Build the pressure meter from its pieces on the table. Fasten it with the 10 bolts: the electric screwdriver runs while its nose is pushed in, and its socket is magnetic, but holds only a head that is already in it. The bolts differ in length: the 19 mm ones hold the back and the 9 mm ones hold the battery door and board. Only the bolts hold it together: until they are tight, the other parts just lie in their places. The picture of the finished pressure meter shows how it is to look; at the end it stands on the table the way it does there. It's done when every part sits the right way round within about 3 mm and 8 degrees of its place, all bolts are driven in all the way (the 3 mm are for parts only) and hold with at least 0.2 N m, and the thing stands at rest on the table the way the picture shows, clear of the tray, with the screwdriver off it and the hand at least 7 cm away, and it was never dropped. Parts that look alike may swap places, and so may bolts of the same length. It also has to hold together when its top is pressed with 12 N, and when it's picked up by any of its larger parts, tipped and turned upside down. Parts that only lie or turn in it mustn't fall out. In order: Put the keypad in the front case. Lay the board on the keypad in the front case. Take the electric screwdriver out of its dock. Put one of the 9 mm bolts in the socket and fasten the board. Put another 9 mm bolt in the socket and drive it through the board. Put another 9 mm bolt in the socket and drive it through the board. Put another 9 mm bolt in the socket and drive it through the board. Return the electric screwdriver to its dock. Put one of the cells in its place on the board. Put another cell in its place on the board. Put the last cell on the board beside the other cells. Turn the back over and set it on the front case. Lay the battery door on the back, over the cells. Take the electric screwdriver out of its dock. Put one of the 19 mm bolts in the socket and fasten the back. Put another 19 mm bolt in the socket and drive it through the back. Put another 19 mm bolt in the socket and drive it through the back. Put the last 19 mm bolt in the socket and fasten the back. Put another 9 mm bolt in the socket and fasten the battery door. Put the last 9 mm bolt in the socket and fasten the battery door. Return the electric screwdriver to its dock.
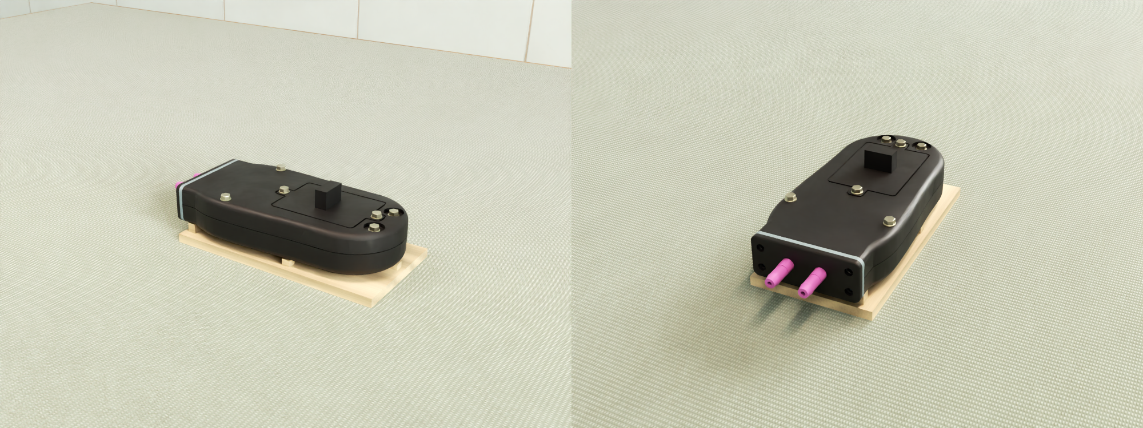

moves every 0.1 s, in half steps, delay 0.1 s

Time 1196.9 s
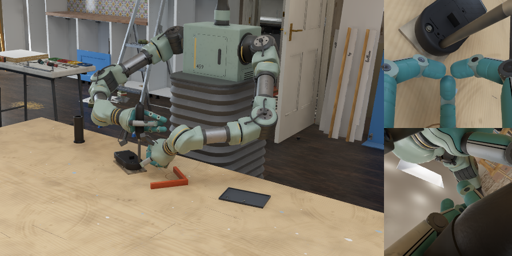C517 R473629670589504455544502590028t500527635i514514656m483509656e411611765 L464664675447557563485420559007t500512633i510494632m490494633e561619658

R473492520485500474500t504509492m504496498
R464488525481498467500t504510491i498493499m504496498
R455486531479498463500t504510491m503496498
R452486534476500462500t504509492i499493499
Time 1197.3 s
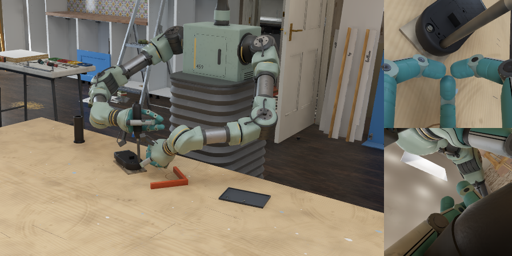C517 R469626673589492456545503589024t500526635i513514656m487506654e412616768 L463664675447556563485420559007t500512633i510494632m490494633e562619658

R450488534476500462500t504509492i499493499
R448490535476500462500t504509492m499498501
R448494535476500462500t504508493i498493498
R450496534476500462500t504508493
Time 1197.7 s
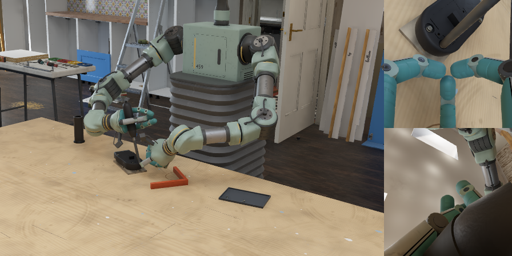C517 R462623677586471458545504589023t500527634i513512656m488506654e416622770 L463664675447557563485420559007t500512633i510494632m490494633e562619658

R459496528482500469500t504508493m501497500
R470496522485500476500t504508493i498494498m500498500
R483490516491500485500t504508493i498494498m499498500
R492486510494500491500t504508493i498495499m498498501
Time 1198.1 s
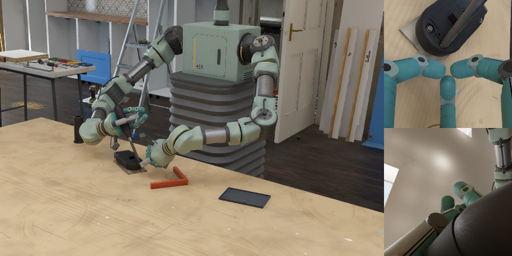C517 R455623681580454461546505589021t500527634i509509653m487507655e419626770 L463664675447557563485420559007t500512633i510494632m490494633e562619658

R495478507t504508493
R493470507t504508493i500497500m499497500e490486500
R492464510t504508493m499497500
R492460510t504508493i500497500m502495499
